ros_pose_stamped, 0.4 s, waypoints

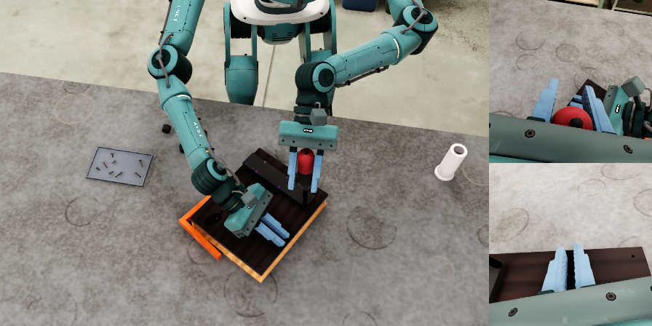R 713 -112 825, 50 69 -52, 82 -58 1, 11. L 678 -74 988, 78 -18 -60, -29 -95 -9, 33. Base. Camera 1154 -239 1830, -54 6 -84, 10 100 0
right_pose: {position: {x: 0.7134, y: -0.1119, z: 0.8249}, orientation: {x: -0.774, y: -0.402, z: -0.436, w: 0.222}}
right_gripper: {position: 0.0110}
left_pose: {position: {x: 0.6783, y: -0.0741, z: 0.9880}, orientation: {x: 0.881, y: -0.153, z: 0.447, w: 0.024}}
left_gripper: {position: 0.0334}
base: {forward: 0.0000, left: 0.0000, turn_left: 0.000}

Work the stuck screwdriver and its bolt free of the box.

right_pose: {position: {x: 0.7100, y: -0.1146, z: 0.7955}, orientation: {x: -0.787, y: -0.408, z: -0.411, w: 0.214}}
left_pose: {position: {x: 0.6777, y: -0.0816, z: 0.9828}, orientation: {x: 0.882, y: -0.151, z: 0.446, w: 0.029}}
left_gripper: {position: 0.0103}
